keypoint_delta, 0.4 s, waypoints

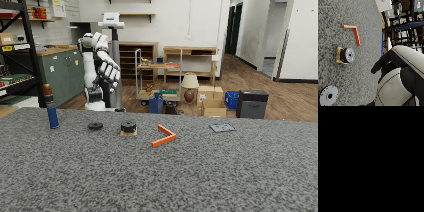R -278 290 975, -30 79 -54, 84 -6 -54, 64, tips 21 8 177, 21 125 178, 9 62 105, -14 57 94, -30 56 85. Base. Camera 487, 0 36 93, 100 -1 0

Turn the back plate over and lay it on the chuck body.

R501501500503499497495500502i500500500m500500500r500500500l500500499 B501431499
